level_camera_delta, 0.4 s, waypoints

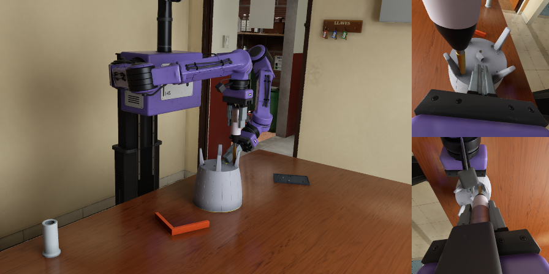R 119 322 1419, 0 100 0, 80 0 -60, 35. L 98 459 1446, -61 57 -55, -67 0 74, 2. Base. Camera 619, 1 26 97, 100 -4 0

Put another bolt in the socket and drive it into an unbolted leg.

R498499502500500500490 L500503500501500500504
